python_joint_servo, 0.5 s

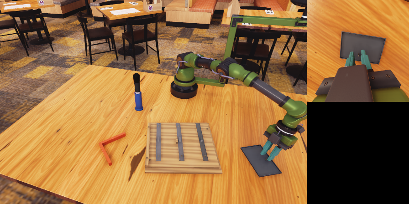R joints -44 70 25 37 -69 96 76, 422 431 42, 20 -19 -96, -69 -73 0, 22. Camera 1059 164 720, -75 -26 -60, -31 95 -2
arm.servo_j([-0.765, 1.218, 0.429, 0.640, -1.201, 1.681, 1.326])
arm.gripper.move(0.022)

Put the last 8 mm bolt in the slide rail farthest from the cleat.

arm.servo_j([-0.762, 1.249, 0.430, 0.651, -1.192, 1.633, 1.362])
